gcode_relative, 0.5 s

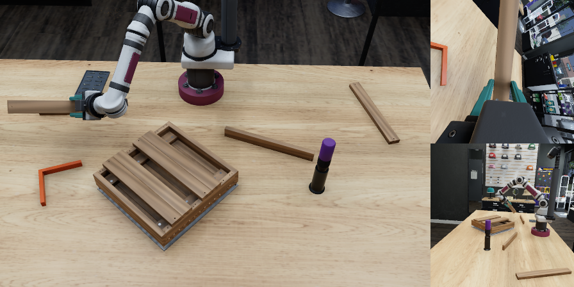R 305 -358 189, -49 -70 -52, -70 -4 71, 37. Camera 1241 123 1080, -67 -4 -74, -5 100 -1

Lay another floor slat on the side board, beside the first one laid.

G91 G1 X33.9 Y30.5 Z24.7 A-18.0 B-1.7 C10.9 S27.2
